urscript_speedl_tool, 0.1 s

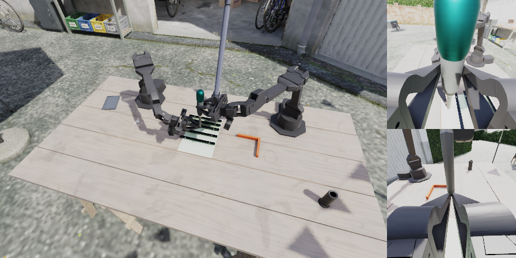R 1 723 687, 94 29 -18, -19 0 -98, 2. L 11 586 685, -87 25 42, 43 0 90, 29. Camera 1683, -2 73 68, 100 3 0

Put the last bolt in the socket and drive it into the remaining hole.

speedl(in_tool([-0.003, 0.008, -0.001, 0.31, -0.01, -0.06]), a=5) # right
rq_move(255) # right
speedl(in_tool([-0.001, 0.002, 0.003, -0.31, 0.01, 0.10]), a=5) # left
rq_move(182) # left
